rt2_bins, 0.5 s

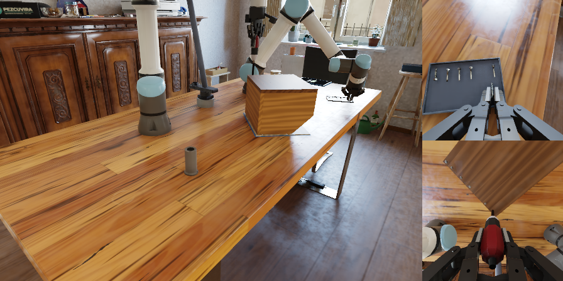R 276 42 361, 0 0 -100, 4 -100 0, 30. L 613 617 31, -19 51 -84, 94 35 0, 6. Camera 989 -1130 489, -58 69 -43, 76 64 1

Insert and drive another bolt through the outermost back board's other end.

0 134 116 149 128 128 129 195 124 106 158 121 124 128 254
